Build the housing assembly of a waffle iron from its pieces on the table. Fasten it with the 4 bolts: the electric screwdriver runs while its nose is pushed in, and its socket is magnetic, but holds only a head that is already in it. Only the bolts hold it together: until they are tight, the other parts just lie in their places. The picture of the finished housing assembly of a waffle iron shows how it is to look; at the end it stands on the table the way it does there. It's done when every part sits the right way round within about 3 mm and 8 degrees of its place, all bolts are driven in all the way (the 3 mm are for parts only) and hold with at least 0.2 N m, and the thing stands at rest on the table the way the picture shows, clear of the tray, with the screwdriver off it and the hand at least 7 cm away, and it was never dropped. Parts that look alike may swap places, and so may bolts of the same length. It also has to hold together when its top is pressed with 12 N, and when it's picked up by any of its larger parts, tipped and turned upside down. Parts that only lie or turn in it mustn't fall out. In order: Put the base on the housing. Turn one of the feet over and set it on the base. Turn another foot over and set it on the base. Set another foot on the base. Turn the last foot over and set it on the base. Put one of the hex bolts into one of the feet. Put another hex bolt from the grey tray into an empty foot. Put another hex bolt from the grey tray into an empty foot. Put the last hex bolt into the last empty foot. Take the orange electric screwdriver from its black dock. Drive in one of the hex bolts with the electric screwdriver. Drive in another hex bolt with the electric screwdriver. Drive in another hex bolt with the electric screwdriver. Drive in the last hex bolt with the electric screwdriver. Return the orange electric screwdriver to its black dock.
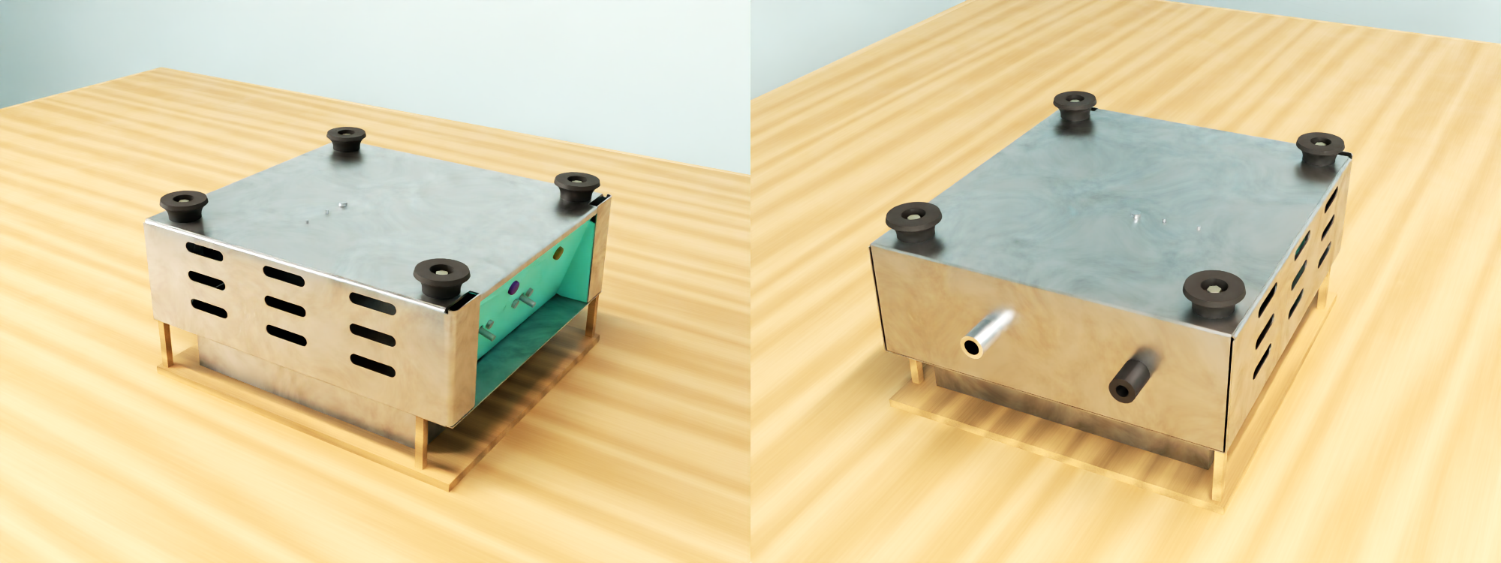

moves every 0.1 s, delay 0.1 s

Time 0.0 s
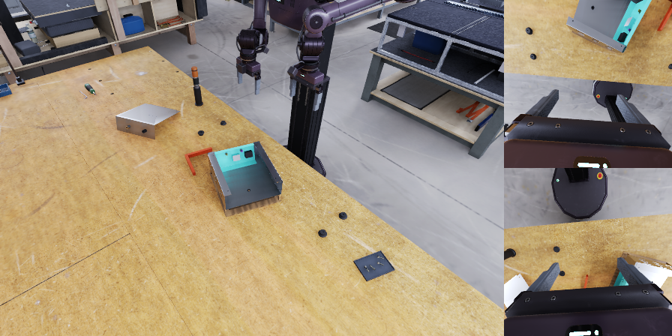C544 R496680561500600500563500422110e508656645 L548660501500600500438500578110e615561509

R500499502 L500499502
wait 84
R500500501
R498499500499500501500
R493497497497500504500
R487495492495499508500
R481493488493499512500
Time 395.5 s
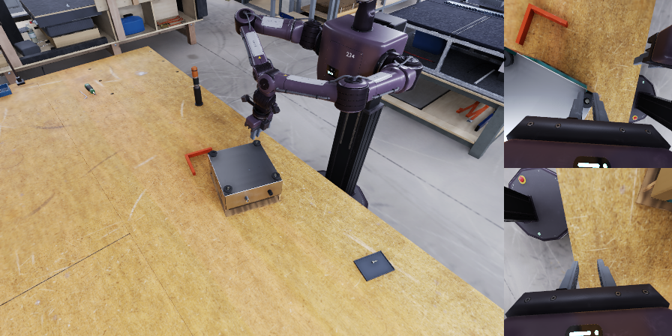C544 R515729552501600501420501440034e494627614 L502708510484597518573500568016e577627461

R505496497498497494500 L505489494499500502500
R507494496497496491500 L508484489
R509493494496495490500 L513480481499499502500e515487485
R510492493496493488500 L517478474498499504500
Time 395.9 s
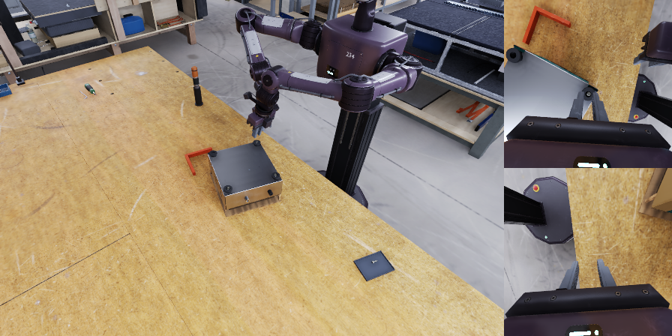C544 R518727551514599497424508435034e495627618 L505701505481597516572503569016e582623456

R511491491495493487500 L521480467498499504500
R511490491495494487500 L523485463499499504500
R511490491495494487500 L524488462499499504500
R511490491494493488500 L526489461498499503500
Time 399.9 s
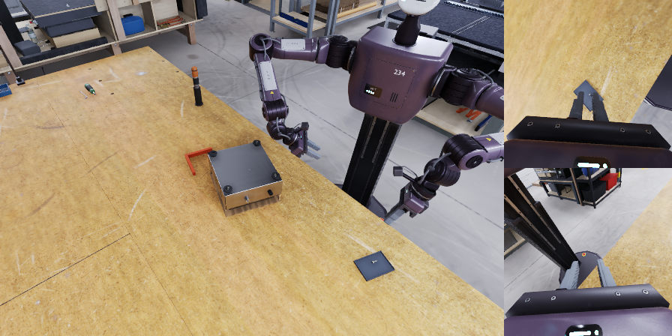C544 R568710485582557502491516402034e508631553 L604698394458591493543527586016e706627415

R508499493501500501500 B517545550
B519551556
B518551555
L498496506 B516544548
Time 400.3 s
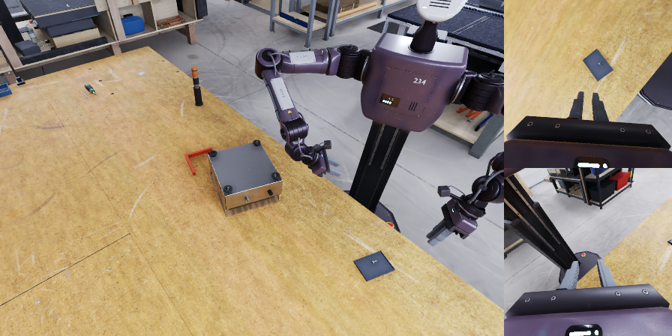C544 R590710453580558516507517402034e522631507 L642700370460591487528526592016e741627409

B512533537
B507519522
hold
hold
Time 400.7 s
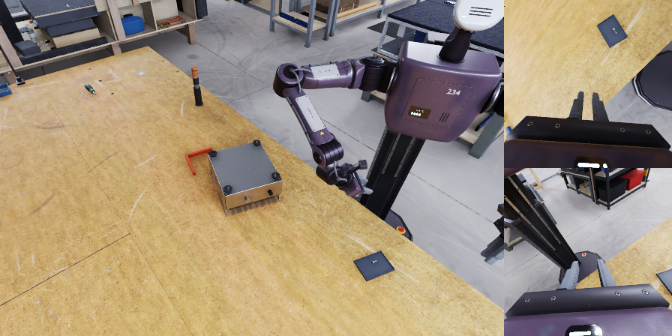C544 R606710439578558523517517403034e529631490 L665699361461590483519526594016e756627408

hold
R501499500
hold
hold
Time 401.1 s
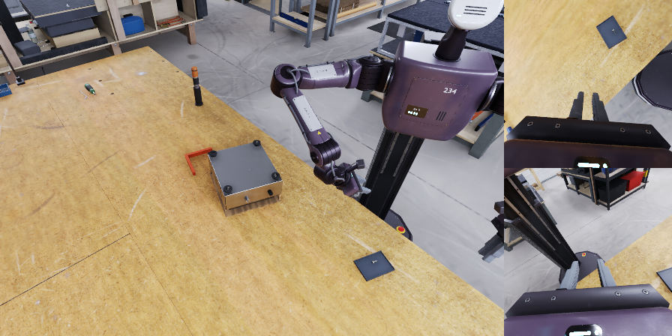C544 R604710440579557523516516403034e529631491 L663698362462591483520526594016e755627408

hold
hold
hold
hold
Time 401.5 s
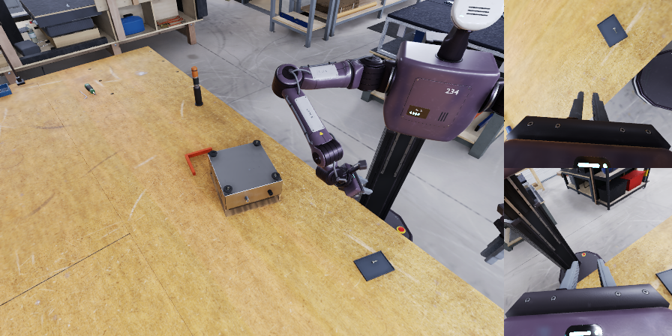C544 R605710440579557523516516403034e529631490 L663699361461591483520526594016e755627408

hold
hold
hold
hold
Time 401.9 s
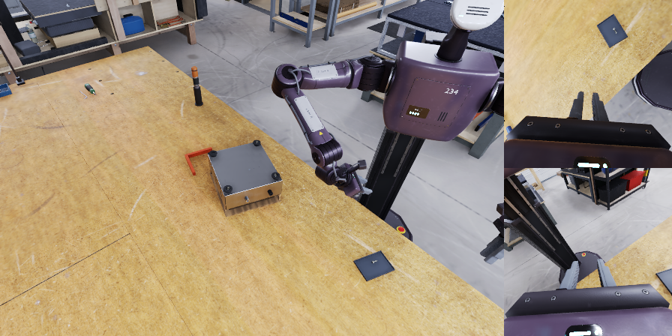C544 R604710440579557523516516403034e529631490 L663699361462591483520526594016e755627408

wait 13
R500500500
R501502496
R501504490501501499500
R500508480501502498500
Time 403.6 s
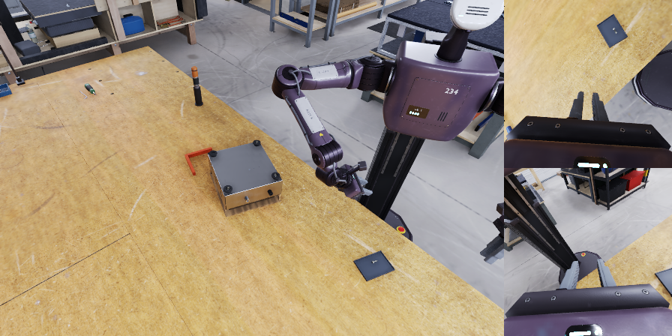C544 R605711437579557523516517403034e530632488 L663699362462591483520526594016e755627408

R500512472500502498500
R500515465
R500516460499501499500
R501517458498500499500
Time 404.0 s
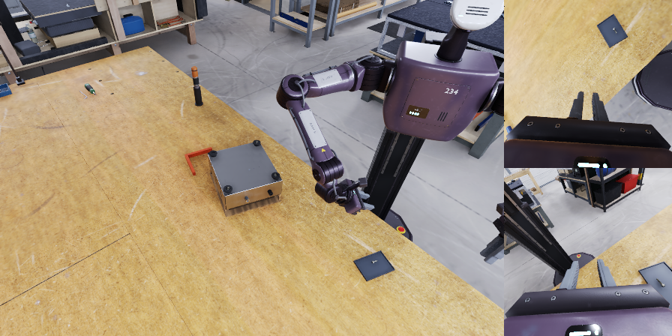C544 R604717422581555521514517402034e535636474 L663699361462591483520526594016e755627408

R502519458497499499500
R502519459496498500500
R501518459495497500500
R500518460493496500500
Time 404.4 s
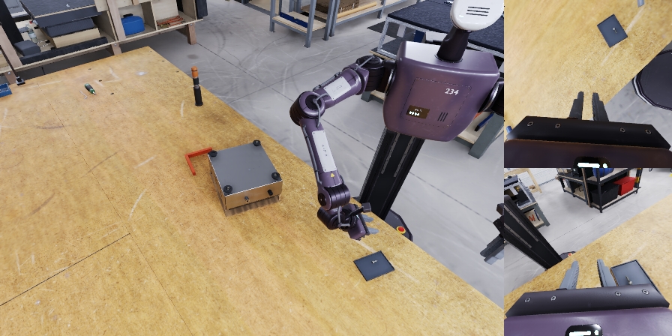C544 R605726402581555521518511402034e548640456 L663699361462591483520526594016e755627408

R500518462493495501500
R500519469493495501500
R501519477494496501500
R500517487496497501500
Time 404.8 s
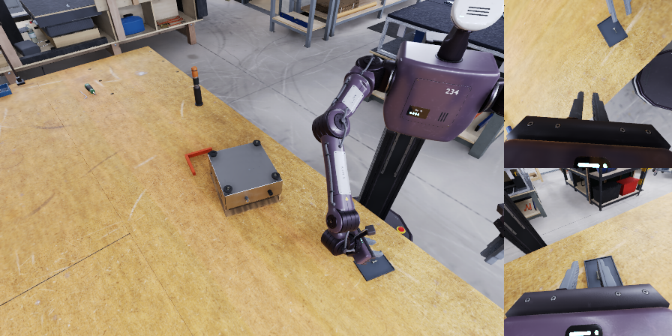C544 R605734388579557522526502403034e564647444 L663699361462591483520526594016e755627408

R500514494
R500511499499500500500
R500507501
R500503502
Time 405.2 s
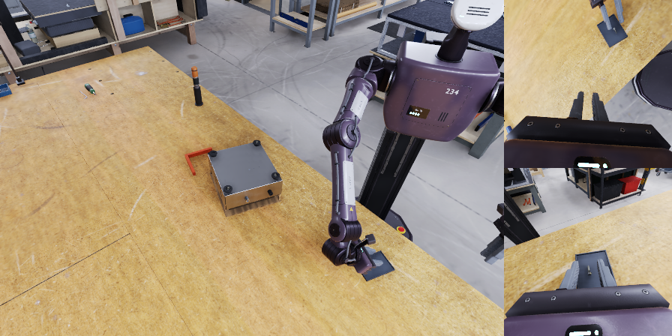C544 R605740385579558522527500404034e570652442 L663699361461591483520526594016e756627409

hold
hold
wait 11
R500499502500500500497
R499499502500500500496
